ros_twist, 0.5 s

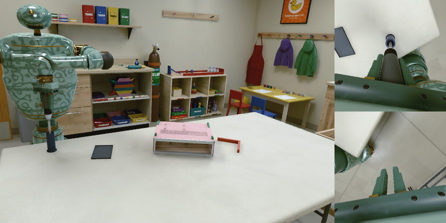R 398 -339 218, 0 0 -100, 77 -64 0, 14. L 386 8 238, 1 -1 -100, -71 -71 0, 33. Base. Camera 1692 -16 600, -85 44 -30, 45 89 4

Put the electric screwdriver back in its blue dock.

right_twist: {linear: {x: 0.000, y: 0.000, z: 0.000}, angular: {x: 0.00, y: 0.00, z: 0.00}}
right_gripper: {position: 0.014}
left_twist: {linear: {x: -0.001, y: 0.000, z: -0.108}, angular: {x: 0.00, y: 0.00, z: 0.00}}
left_gripper: {position: 0.000}
cmd_vel: {linear: {x: 0.000, y: 0.000}, angular: {z: 0.000}}
